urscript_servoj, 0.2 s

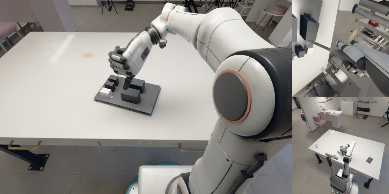R joints -8 5 101 15 124 102, 463 311 250, 17 95 -25, -91 5 -42, 0, tips 92 135 113, 31 45 96, 8 45 81, -17 45 72, -41 60 63. Torso joints 290. Base. Head 0 50. Camera 18 157 592, 64 0 -77, 0 -100 0
servoj([-0.1382, 0.0928, 1.7547, 0.2681, 2.1582, 1.7801])
rq_move(255)
set_thumb([0.092, 0.135, 0.113])
set_index([0.031, 0.045, 0.096])
set_middle([0.008, 0.045, 0.081])
set_ring([-0.017, 0.045, 0.072])
set_little([-0.041, 0.060, 0.063])
set_torso([0.290])
set_base([0.000, 0.000, 0.0000])
set_head([0.0004, 0.8742])

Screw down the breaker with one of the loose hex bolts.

servoj([-0.2004, 0.2542, 1.6279, 0.3364, 2.2227, 1.9233])
set_thumb([0.091, 0.136, 0.114])
set_index([0.031, 0.045, 0.092])
set_middle([0.008, 0.049, 0.081])
set_ring([-0.017, 0.047, 0.069])
set_little([-0.041, 0.059, 0.064])
set_base([0.000, 0.000, 0.0001])
